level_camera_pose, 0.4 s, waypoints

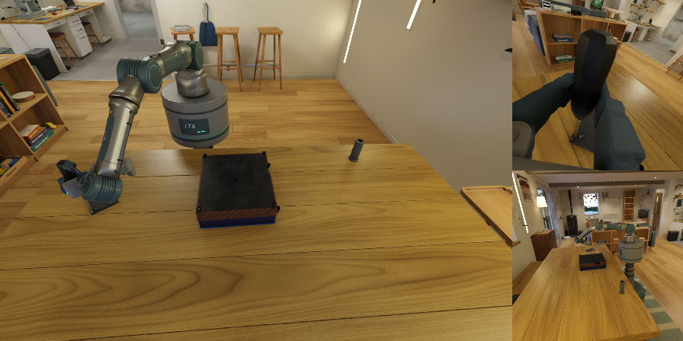R -601 561 583, -76 35 55, 60 7 80, 31. Base. Camera 1467, 1 67 75, 100 -2 0
R350640396424535555560507580031 B500500500

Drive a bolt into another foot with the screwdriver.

R350640395424535554560508580000
